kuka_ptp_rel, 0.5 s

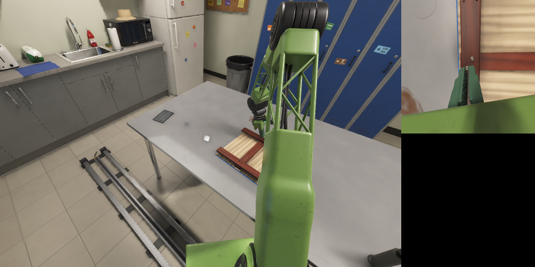R joints 16 44 110 -32 38 139, 736 -274 43, -22 -28 -93, -80 60 0, 6. Torso joints 580. Base. Head -5 42. Camera 23 187 748, 74 -7 -67, -9 -100 0

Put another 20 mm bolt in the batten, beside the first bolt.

PTP_REL {A1 -0.02, A2 0.66, A3 -0.05, A4 -0.41, A5 -0.51, A6 0.54}
GRIP(0.4)
